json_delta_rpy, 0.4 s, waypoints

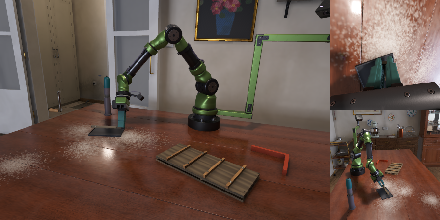R 261 -345 42, 40 14 -90, 86 29 43, 11. Camera 1030 119 371, -91 -30 -27, -32 95 3

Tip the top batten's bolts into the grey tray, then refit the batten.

{"arm": {"position": {"x": -2.6, "y": -0.7, "z": -5.7}, "rotation": {"roll": 5.8, "pitch": -17.1, "yaw": -0.8}, "grip": 0.09}}
